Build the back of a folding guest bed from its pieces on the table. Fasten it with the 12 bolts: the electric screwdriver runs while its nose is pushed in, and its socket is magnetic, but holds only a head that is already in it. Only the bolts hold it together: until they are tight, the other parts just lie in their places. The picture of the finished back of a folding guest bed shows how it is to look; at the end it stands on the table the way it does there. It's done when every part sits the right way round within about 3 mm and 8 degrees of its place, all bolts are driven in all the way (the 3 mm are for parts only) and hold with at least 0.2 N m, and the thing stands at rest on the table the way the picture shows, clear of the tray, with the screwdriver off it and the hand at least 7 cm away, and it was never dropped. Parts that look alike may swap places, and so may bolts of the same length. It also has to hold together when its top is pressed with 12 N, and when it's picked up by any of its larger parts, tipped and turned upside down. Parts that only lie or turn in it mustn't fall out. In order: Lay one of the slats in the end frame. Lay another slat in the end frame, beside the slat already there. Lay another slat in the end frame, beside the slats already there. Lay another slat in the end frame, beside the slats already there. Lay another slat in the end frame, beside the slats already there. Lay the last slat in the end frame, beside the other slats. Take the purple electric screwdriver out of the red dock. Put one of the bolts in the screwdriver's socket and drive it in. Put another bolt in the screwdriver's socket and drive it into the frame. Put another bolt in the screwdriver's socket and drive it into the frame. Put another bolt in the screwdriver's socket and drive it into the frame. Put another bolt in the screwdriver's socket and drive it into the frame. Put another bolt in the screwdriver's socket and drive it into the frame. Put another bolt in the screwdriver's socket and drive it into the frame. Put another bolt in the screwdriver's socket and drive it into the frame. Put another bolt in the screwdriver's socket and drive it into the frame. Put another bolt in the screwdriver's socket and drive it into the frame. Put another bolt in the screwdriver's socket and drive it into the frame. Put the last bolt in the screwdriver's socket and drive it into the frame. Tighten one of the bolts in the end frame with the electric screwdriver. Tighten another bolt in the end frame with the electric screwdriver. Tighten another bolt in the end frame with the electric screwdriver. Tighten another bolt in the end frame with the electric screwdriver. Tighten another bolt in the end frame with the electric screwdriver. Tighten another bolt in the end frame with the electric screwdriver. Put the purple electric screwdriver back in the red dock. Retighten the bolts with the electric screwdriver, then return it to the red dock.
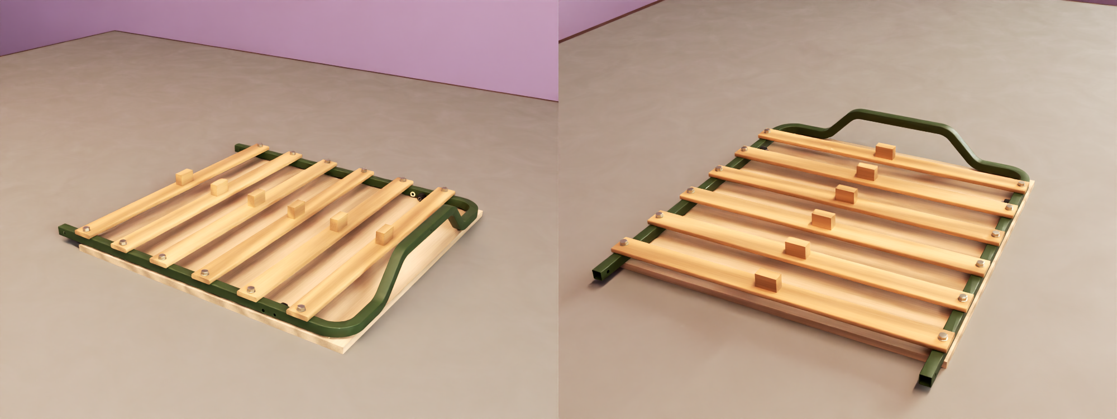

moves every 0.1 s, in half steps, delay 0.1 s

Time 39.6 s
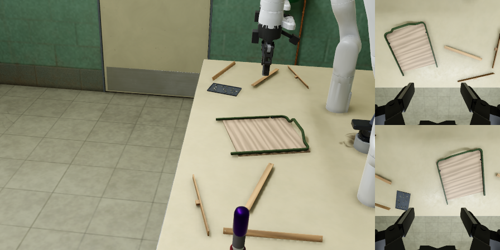C528 R575632676500600500489500401085e639539720 L562624594501600498490498401085e620539541

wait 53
R500502504500502500460
R504508516500508500460
R507514531500514500460
R513522545500522500460
R516528557500528500500
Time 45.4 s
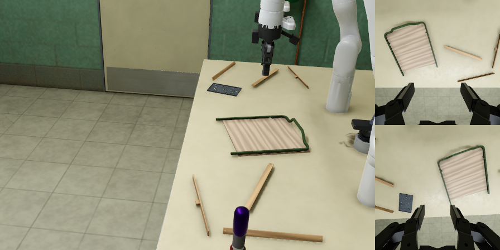C528 R576634681500600501481501402044e642539720 L562624594501600498490498401085e620539541

R517534567500534500500
R520538572500536500500
R520538572500536500500
R520536572500538502500
R518536572500538502500
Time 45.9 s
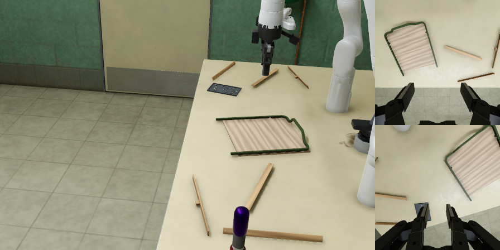C528 R580644699500600501451501413035e651537720 L562624594501600498490498401085e620539541

R516536573500538500500
R516536573500536500500
R518536571500536500500
R520536572500536500500
R522536572500538500500
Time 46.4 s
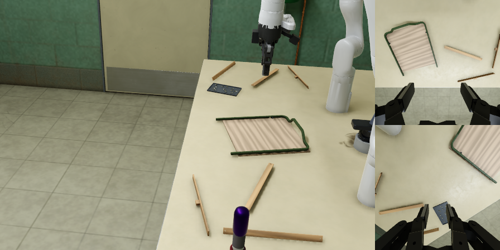C528 R585654718500600500424501435035e655536720 L562624594501600498490498401085e620539541

R522538574500538500500
R520538574500536502500
R518538574500536502500
R520536572502536500500
R520536572502536500500
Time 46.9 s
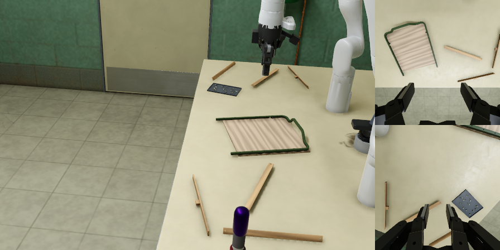C528 R590664739500600500406500465035e654537725 L562624594501600498490498401085e620539541

R522536570500538500500
R522536572500538500500
R520536574502536500500
R518538572502536500500
R520538572502536500500
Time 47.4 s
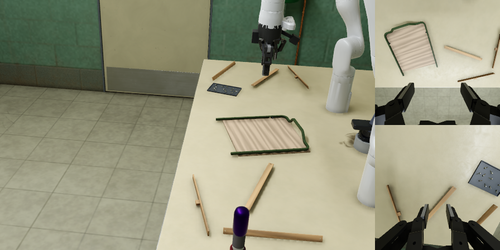C528 R595674758501600500400501499035e651540734 L562624594501600498490498401085e620539541

R520538574502536502500
R520536574500538502500
R520536574500538500500
R520538572502536500500
R518538571502536500500
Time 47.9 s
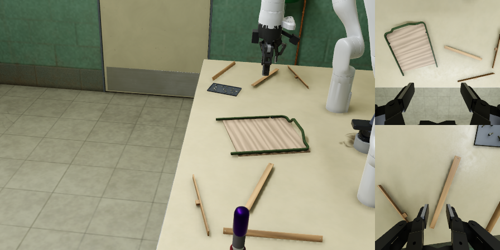C528 R600684779500600500406501533035e647546747 L562624594501600498490498401085e620539541

R515538565500534500500
R512538557500530500500
R511538543502522500500
R507534523502512500500
R501524508
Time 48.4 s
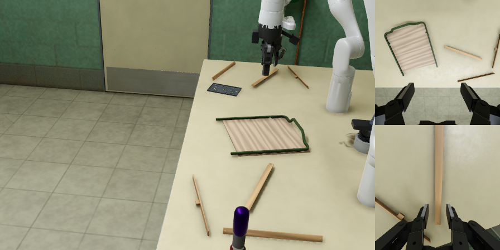C528 R604694793501600499417501556035e643553758 L562624594501600498490498401085e620539541

R500512500
hold
hold
hold
R500500500
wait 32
R500510500
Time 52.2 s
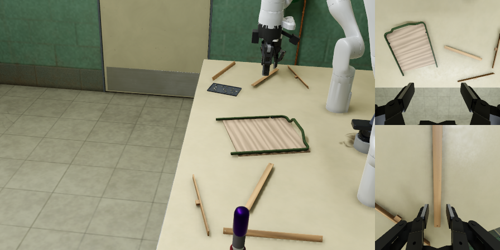C528 R604697794501600500418501557035e642555760 L562624594501600498490498401085e620539541

R500524500
R502536500
R500540502
R502536500500500498500
R502528498
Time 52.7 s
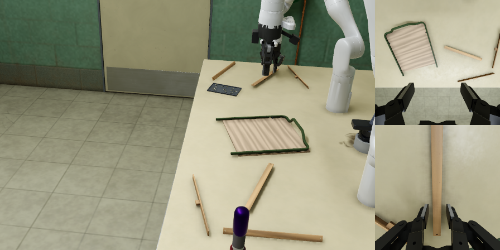C528 R604705794501600500418501557035e639558764 L562624594501600498490498401085e620539541

R500514500500500500500
hold
R500500500
R500500500500500500465
hold
hold
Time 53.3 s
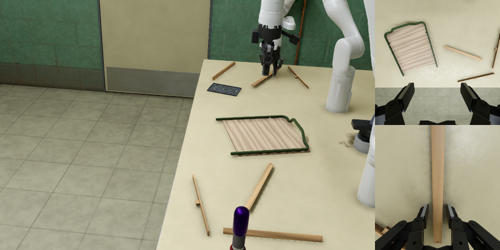C528 R604708794502600499418502557035e637560766 L562624594501600498490498401085e620539541

hold
hold
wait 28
R500496500 L500500500500498500460
R500482500 L500502502502494498460
R498464496 L500506504505488493460
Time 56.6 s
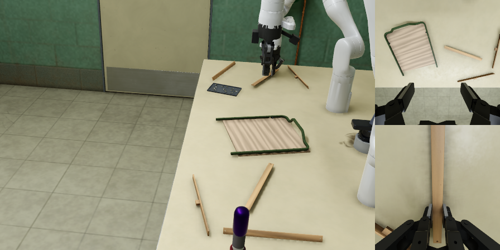C528 R605708794502600499418502557018e637560766 L562624594501600498490498401085e620539541

R494450485496502498500 L498512504507480491500
R492446467489506495500 L499514506509474489460
R488450441483510494500 L501514510513470487500
R485460415477512490500 L499516508514468484500
R483470399474514487500 L501516508512468485500
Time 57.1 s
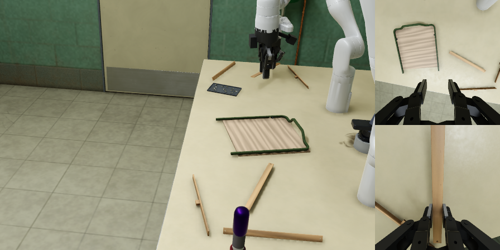C528 R603697789503600495420506560018e641554759 L562626595508600505507504400043e617540540

R481476395472514487500 L501516508512468485500
R480482391470516487500 L501516510512468485500
R480484392470516485500 L499518506512466485500
R482484389470516485500 L501516510514466484500
R484482389470516487500 L499514510515466486500
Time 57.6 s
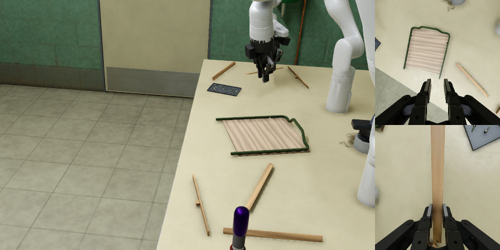C528 R598689759512594468432531566018e635554756 L562631598519596522541512410026e613541538

R484484391470516487500 L499514510513468487500
R482484391470516487500 L499514508512468485500
R480484391468516487500 L499516508512468485500
R478484394471516489500 L499514508513466487500
R478482394470516487500 L501514510515466486500
